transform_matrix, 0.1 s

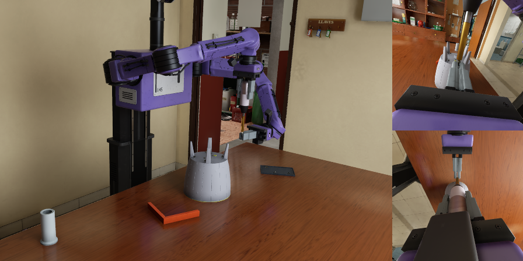R 500 30 363, 0 0 -100, 100 2 0, 35. L 501 39 195, -17 -98 0, -98 17 0, 3. Base. Camera 1288 -1297 619, -59 77 -26, 79 62 4
right matrix: -0.019 1.000 -0.001 0.500 1.000 0.019 -0.005 0.030 -0.005 -0.001 -1.000 0.363; gripper: 0.035
left matrix: 0.004 -0.985 -0.173 0.501 0.003 0.173 -0.985 0.039 1.000 0.003 0.004 0.195; gripper: 0.003
base: 0.000 0.000 0.000

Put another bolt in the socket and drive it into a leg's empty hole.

right matrix: -0.020 1.000 -0.001 0.499 1.000 0.020 -0.004 0.030 -0.004 -0.001 -1.000 0.361; gripper: 0.026
left matrix: 0.003 -0.985 -0.173 0.500 0.003 0.173 -0.985 0.039 1.000 0.002 0.004 0.195; gripper: 0.005
